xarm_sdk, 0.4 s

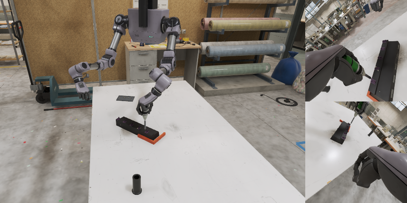R 582 -228 143, 0 0 -100, 50 87 0, 0, tips 15 41 108, 21 50 109, 5 44 70, -11 41 62, -27 38 56. L 650 260 197, -1 -2 -100, -57 82 -1, 29, tips 15 -25 124, 22 -69 126, 5 -68 126, -12 -43 56, -28 -40 51. Base. Camera 1667 714 831, -83 -33 -45, -38 93 2
right.set_servo_cartesian([581.6, -228.5, 143.4, 180.0, 0.0, 149.9])
right.set_gripper_position(0)
right.move_thumb(15.2, 41.1, 108.1)
right.move_index(21.1, 49.5, 109.2)
right.move_middle(5.0, 43.9, 69.6)
right.move_ring(-11.4, 40.7, 62.0)
right.move_little(-27.3, 38.3, 55.8)
left.set_servo_cartesian([650.5, 259.8, 197.3, -179.3, -1.0, -144.9])
left.set_gripper_position(255)
left.move_thumb(14.6, -24.6, 124.2)
left.move_index(22.4, -68.6, 125.6)
left.move_middle(5.0, -68.2, 125.7)
left.move_ring(-11.8, -42.9, 55.8)
left.move_little(-27.7, -40.1, 50.6)
base.move(0.0, 0.0, 0.0)

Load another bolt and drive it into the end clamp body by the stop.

right.set_servo_cartesian([581.8, -228.4, 143.5, 180.0, -0.1, 149.9])
right.move_thumb(15.4, 42.0, 107.8)
right.move_index(21.1, 48.8, 108.9)
right.move_middle(5.0, 43.9, 69.7)
right.move_ring(-11.5, 40.7, 62.1)
right.move_little(-27.3, 38.5, 55.3)
left.set_servo_cartesian([650.9, 261.7, 187.2, -179.3, -0.9, -144.9])
left.set_gripper_position(126)
left.move_thumb(18.5, -57.4, 112.2)
left.move_index(22.4, -51.7, 120.6)
left.move_middle(4.0, -50.3, 117.7)
left.move_ring(-11.6, -43.0, 55.7)
left.move_little(-27.5, -40.2, 50.5)
